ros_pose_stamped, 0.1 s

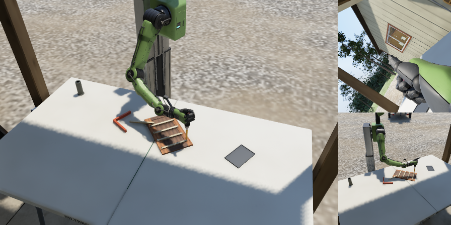R 546 -352 220, 67 72 15, 72 -69 8, 0, tips 65 95 80, 23 34 63, 5 30 58, -11 29 56. Base. Camera 1180 -1316 1197, -50 57 -65, 76 65 -1
pose: {position: {x: 0.5464, y: -0.3515, z: 0.2204}, orientation: {x: -0.588, y: -0.284, z: -0.706, w: 0.274}}
gripper: {position: 0.0000}
thumb: {thumb_x: 0.0649, thumb_y: 0.0950, thumb_z: 0.0796}
index: {index_x: 0.0229, index_y: 0.0342, index_z: 0.0627}
middle: {middle_x: 0.0051, middle_y: 0.0305, middle_z: 0.0581}
ring: {ring_x: -0.0112, ring_y: 0.0292, ring_z: 0.0564}
base: {forward: 0.0000, left: 0.0000, turn_left: 0.000}

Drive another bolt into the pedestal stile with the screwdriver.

pose: {position: {x: 0.5458, y: -0.3510, z: 0.2192}, orientation: {x: -0.587, y: -0.284, z: -0.706, w: 0.274}}
thumb: {thumb_x: 0.0641, thumb_y: 0.0957, thumb_z: 0.0798}
index: {index_x: 0.0217, index_y: 0.0386, index_z: 0.0600}
middle: {middle_x: 0.0053, middle_y: 0.0361, middle_z: 0.0556}
ring: {ring_x: -0.0114, ring_y: 0.0323, ring_z: 0.0513}
